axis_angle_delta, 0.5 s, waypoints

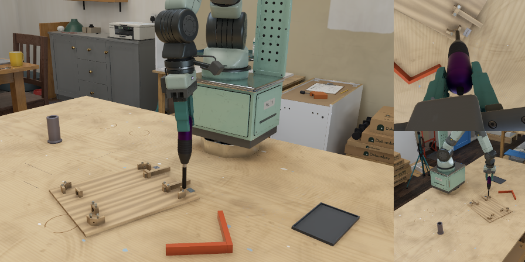R 372 87 196, -4 9 -99, -93 -38 1, 34. Camera 1094 614 485, -78 -53 -33, -57 82 2

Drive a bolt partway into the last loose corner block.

position: 6.5 2.6 -0.9; rotation: -0.38 0.93 -0.01 23.6; gripper: 0.0
